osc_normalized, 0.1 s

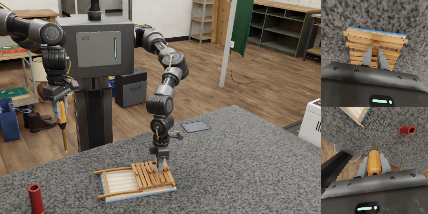R 500 -235 302, 0 0 -100, 73 -68 0, 31. L 627 124 53, 0 0 -100, 98 -21 0, 17. Base. Camera 1533 -307 829, -81 38 -44, 40 92 5

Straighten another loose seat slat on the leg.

[0.000, 0.000, 0.000, 0.000, 0.000, 0.000, 1.00, 0.000, -0.007, -0.005, 0.001, 0.001, 0.037, 1.00, 0.000, 0.000, 0.000]
